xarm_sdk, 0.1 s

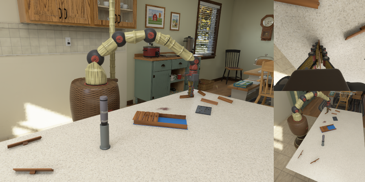R 459 648 29, 0 0 -100, 92 -40 0, 2. Base. Camera 1303 -709 474, -72 64 -27, 66 75 2
arm.set_servo_cartesian([458.6, 647.6, 28.9, -179.9, -0.1, 66.5])
arm.set_gripper_position(16)
base.move(0.0, 0.0, 0.0)

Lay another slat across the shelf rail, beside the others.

arm.set_servo_cartesian([457.3, 647.9, 27.6, -180.0, 0.0, 66.5])
arm.set_gripper_position(113)
